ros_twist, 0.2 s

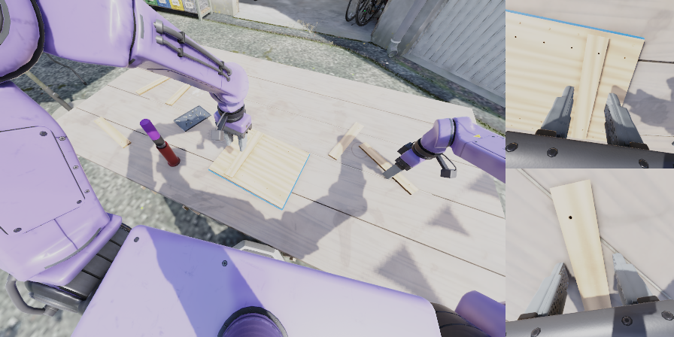R 540 -434 772, 0 0 -100, -65 76 0, 58. L 448 147 886, 0 -1 -100, 30 95 -1, 41. Base. Camera 115 15 1326, 49 11 -86, 22 -97 0

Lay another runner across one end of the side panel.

right_twist: {linear: {x: 0.000, y: 0.000, z: 0.000}, angular: {x: -0.01, y: 0.00, z: 0.01}}
right_gripper: {position: 0.027}
left_twist: {linear: {x: 0.000, y: 0.000, z: 0.000}, angular: {x: 0.00, y: 0.00, z: 0.00}}
left_gripper: {position: 0.041}
cmd_vel: {linear: {x: 0.000, y: 0.000}, angular: {z: 0.00}}
